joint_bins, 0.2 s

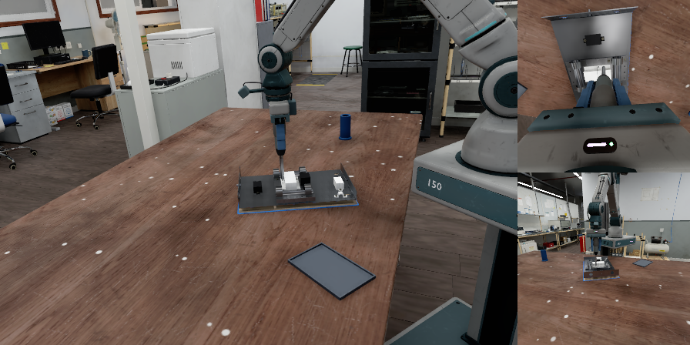R joints 61 35 1 104 -3 41 -26, 312 -440 144, -2 -1 -100, -51 -86 2, 34. Torso joints 525. Base. Camera 864 394 497, -45 -80 -40, -85 52 -7

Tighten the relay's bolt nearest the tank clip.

131 129 130 127 131 129 124 0 128 128 128 128
